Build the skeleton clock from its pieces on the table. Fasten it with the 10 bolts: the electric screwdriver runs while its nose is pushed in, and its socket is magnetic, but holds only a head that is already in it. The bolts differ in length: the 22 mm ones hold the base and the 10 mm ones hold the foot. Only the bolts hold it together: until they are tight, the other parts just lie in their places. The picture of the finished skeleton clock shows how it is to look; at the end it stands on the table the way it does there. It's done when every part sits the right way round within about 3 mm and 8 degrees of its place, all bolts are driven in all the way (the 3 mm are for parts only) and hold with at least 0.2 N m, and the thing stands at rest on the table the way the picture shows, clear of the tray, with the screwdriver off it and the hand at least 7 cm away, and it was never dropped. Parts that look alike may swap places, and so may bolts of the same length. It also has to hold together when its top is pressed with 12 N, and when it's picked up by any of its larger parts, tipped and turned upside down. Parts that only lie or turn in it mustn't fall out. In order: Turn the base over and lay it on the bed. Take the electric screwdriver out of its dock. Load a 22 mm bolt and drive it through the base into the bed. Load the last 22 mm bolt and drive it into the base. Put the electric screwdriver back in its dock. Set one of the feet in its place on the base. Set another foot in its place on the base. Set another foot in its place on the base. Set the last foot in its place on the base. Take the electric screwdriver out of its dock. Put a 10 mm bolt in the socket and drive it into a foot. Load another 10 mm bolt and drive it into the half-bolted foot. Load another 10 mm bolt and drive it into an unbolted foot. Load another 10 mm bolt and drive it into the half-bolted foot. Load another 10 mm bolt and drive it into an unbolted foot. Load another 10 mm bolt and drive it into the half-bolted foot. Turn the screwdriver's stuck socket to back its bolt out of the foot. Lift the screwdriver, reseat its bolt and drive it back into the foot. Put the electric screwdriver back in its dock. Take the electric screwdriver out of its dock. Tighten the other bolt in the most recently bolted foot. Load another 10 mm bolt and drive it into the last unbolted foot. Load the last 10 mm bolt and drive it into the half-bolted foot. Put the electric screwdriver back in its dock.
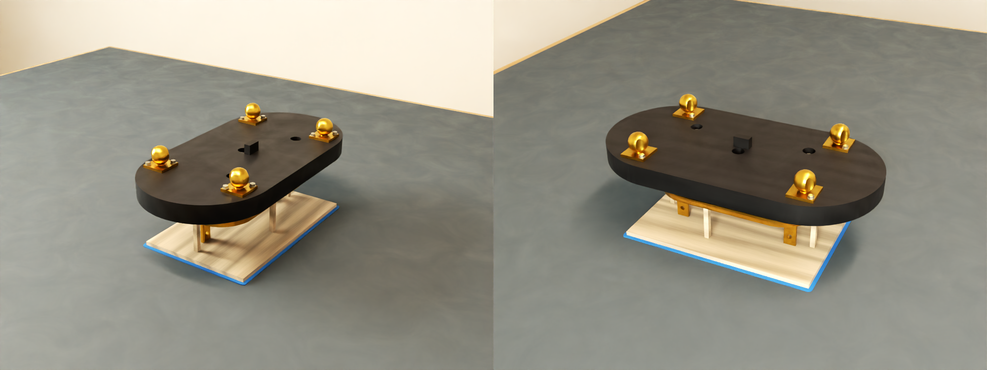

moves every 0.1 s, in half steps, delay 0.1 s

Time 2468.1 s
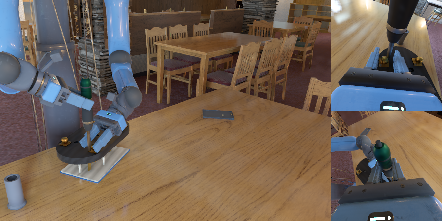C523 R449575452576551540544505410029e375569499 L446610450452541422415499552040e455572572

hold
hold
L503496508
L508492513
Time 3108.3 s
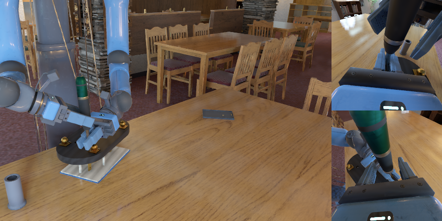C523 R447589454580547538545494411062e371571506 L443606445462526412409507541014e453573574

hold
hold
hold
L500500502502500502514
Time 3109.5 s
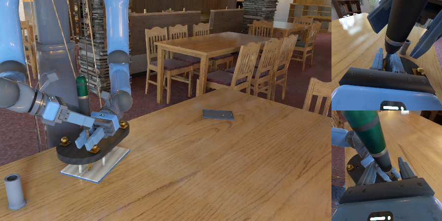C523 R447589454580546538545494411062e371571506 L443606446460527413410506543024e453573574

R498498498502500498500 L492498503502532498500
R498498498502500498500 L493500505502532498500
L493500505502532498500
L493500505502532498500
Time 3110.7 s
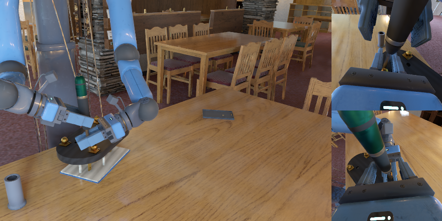C523 R447589454581544539545495411062e371571506 L439606449414532459459507591024e465561545

L500500502500502500500
hold
hold
hold
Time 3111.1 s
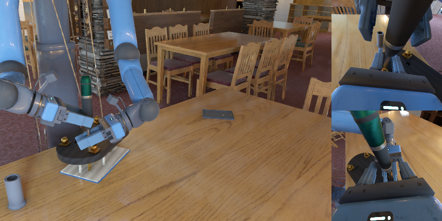C523 R447589454581544539545495411062e371571506 L439606449414532461461507592024e466560543

hold
hold
hold
hold
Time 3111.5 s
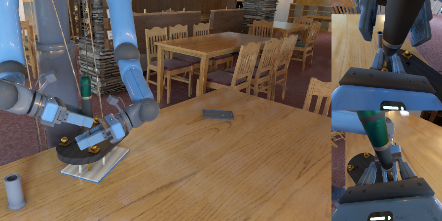C523 R447589454581544539545495411062e371571506 L439606449414532461461507592024e466560543

hold
hold
hold
hold
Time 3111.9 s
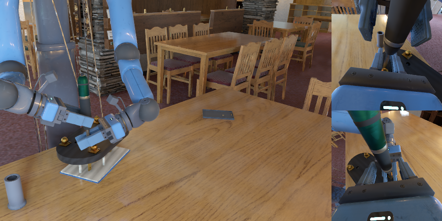C523 R447589454581544539545495411062e371571506 L439606449414532461461507592024e466560543

hold
hold
hold
hold
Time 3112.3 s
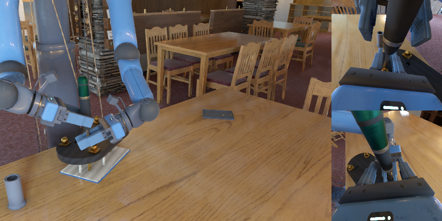C523 R447589454581544539545495411062e371571506 L439606449414532461461507592024e466560543

hold
hold
hold
hold
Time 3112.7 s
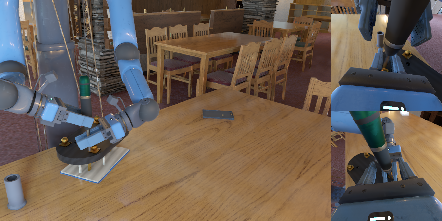C523 R447589454581544539545495411062e371571506 L439606449414532461461507592024e466560543

hold
hold
hold
hold
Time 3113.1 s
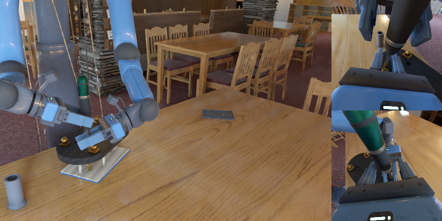C523 R447589454581544539545495411062e371571506 L439606449414532461461507592024e466560543

hold
hold
hold
hold
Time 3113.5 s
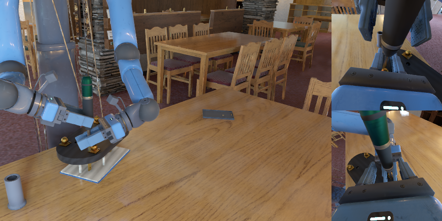C523 R447589454581544539545495411062e371571506 L439606449414532461461507592024e466560543

hold
hold
hold
hold
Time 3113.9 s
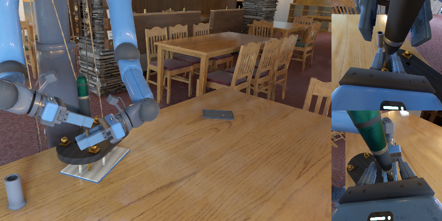C523 R447589454581544539545495411062e371571506 L439606449414532461461507592024e466560543

hold
hold
hold
hold
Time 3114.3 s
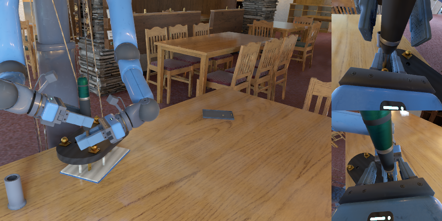C523 R447589454581544539545495411062e371571506 L439606449414532461461507592024e466560543

hold
hold
hold
hold
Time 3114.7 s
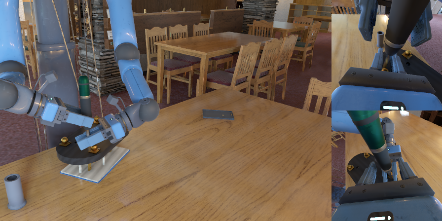C523 R447589454581544539545495411062e371571506 L439606449414532461461507592024e466560543

hold
hold
hold
hold
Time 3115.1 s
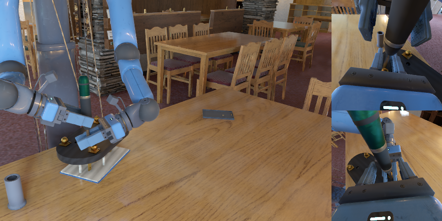C523 R447589454581544539545495411062e371571506 L439606449414532461461507592024e466560543

hold
hold
hold
hold
hold
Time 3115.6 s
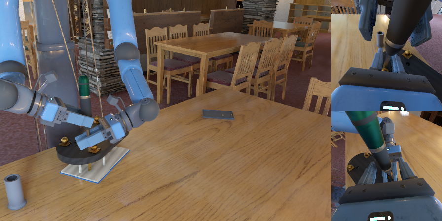C523 R447589454581544539545495411062e371571506 L439606449414532461461507592024e466560543

hold
hold
hold
hold
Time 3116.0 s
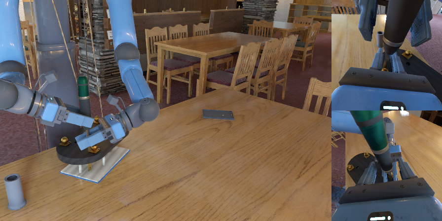C523 R447589454581544539545495411062e371571506 L439606449414532461461507592024e466560543

hold
hold
hold
hold
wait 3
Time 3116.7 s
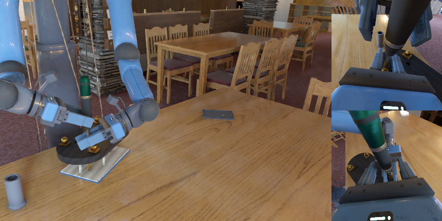C523 R447589454581544539545495411062e371571506 L439606449414532461461507592024e466560543

hold
L500500500500500500503
hold
L500498500498500498500
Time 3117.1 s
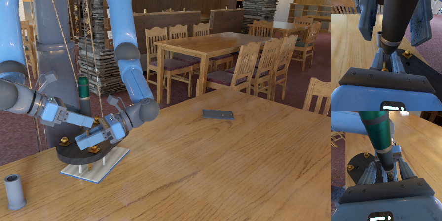C523 R447589454581544539545495411062e371571506 L439606449414532461461507592026e466560543

L500498500498500498473
hold
hold
hold
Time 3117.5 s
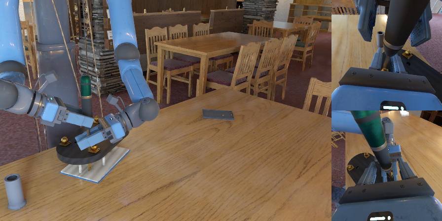C523 R447589454581544539545495411062e371571506 L439606449414533460461508592027e466560544

hold
hold
hold
hold
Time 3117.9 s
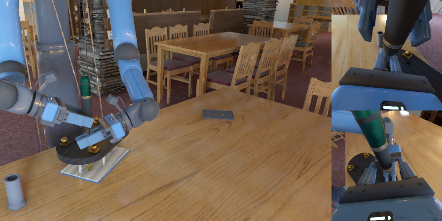C523 R447589454581544539545495411062e371571506 L439606449414533460461508592014e466560544

L500500500500498500500
L500500500500490500500
L502500498500484500500
L502500498500482500500
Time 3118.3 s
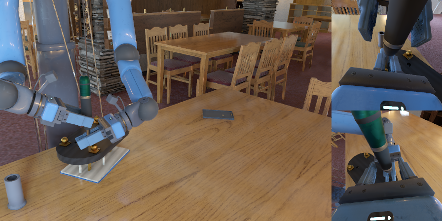C523 R447589454581544539545495411062e371571506 L439606449416532456456508590014e465562545

L502500498500480500500
L502500498500480500500
L504500497500482500500
L504500499500482502500
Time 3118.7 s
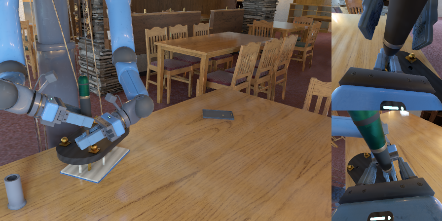C523 R447589454581544539545495411062e371571506 L440606448424532444444509582014e462566553

L504500497500480502500
L504502497502480500500
L504502499502482500500
L504500499500482500500
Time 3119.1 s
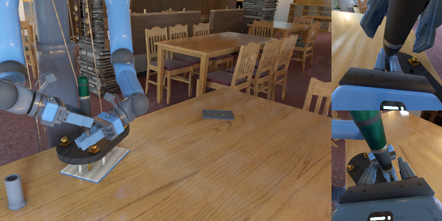C523 R447589454581544539545495411062e371571506 L440606447432532434432508573014e459569559

L504500499500480500500
L504500499502480500500
L504500499502482500500
L504500499500482500500
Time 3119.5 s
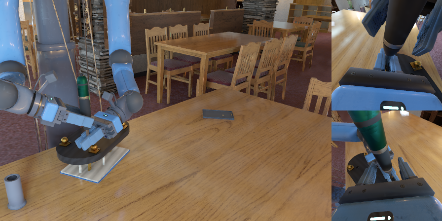C523 R447589454581544539545495411062e371571506 L441606446442532425422508563014e457571565

L506500499500480500500
L506500499500480500500
L506500499500480500500
L506500499500480500500
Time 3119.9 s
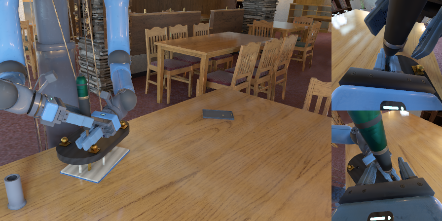C523 R447589454581544539545495411062e371571506 L442606445454532417414508551014e455572570

L506500501500484500500
L504500501500490500500
hold
hold
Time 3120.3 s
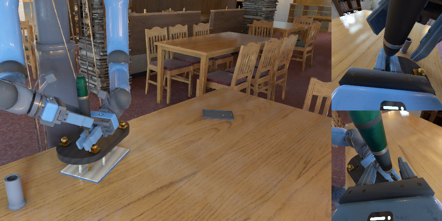C523 R447589454581544539545495411062e371571506 L443606445463532413409508542014e453573573

hold
hold
hold
hold
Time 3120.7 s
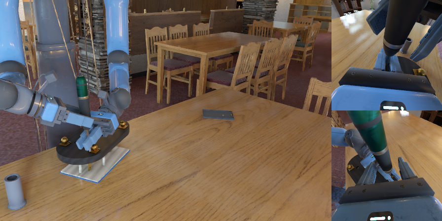C523 R447589454581544539545495411062e371571506 L443606445463532413409508542014e453573573

hold
L500500502500500500514
L500500502502500500510
hold
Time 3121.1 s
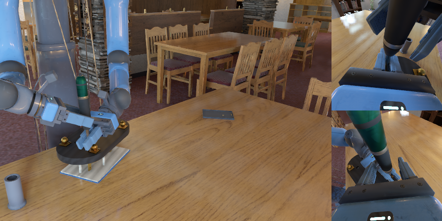C523 R447589454581544539545495411062e371571506 L443606445463531413409508541014e453573573

hold
hold
L500500500
R500500500502500500500
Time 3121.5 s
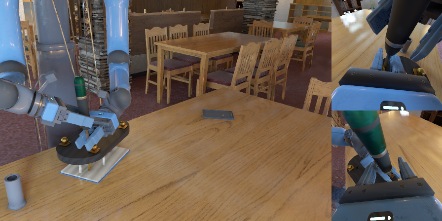C523 R447589454581544539545495411062e371571506 L443606445463532413409508542024e453573574

R500500498
R500498498504500499500 L498500500500506500500
R498498498 L496502503502518500500
R498500498504500497500 L495502505502528500500
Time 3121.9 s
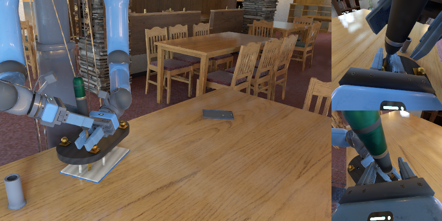C523 R447589454581543540545497411062e371571505 L443607445460532414411508545024e453573573

R500500498504500497500 L493502507504532499500
R500500498 L491500505504532499500
L491500505504532499500
L493500507504532499500
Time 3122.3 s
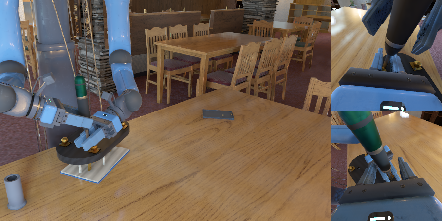C523 R447589453582541540545498411062e371571504 L441607446441534427424507565024e456571566

L493500507504532499500
L495500507502532500500
L495498505502532500500
L495498507504532499500
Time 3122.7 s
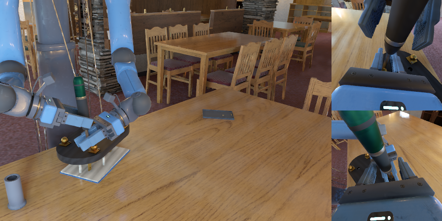C523 R447589453582541540545497411062e371571504 L440607448425536444442506581024e461567556

L497500507504532499500
L497500507504526499500
L499500504502514500500
hold
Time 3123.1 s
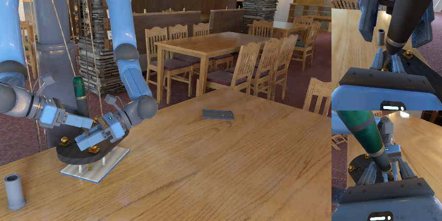C523 R447589453582541540545498411062e371571504 L439607449416537461460504591024e465561545

hold
hold
hold
hold
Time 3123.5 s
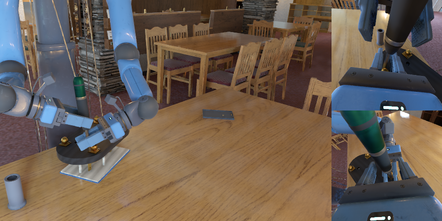C523 R447589453582541540545497411062e371571504 L439607449415537462460504592024e465560544

hold
hold
hold
hold
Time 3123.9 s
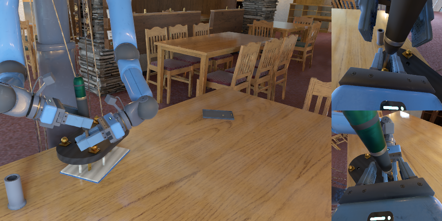C523 R447589453582541540545498411062e371571504 L439607449415537462460504592024e465560544

hold
hold
hold
hold
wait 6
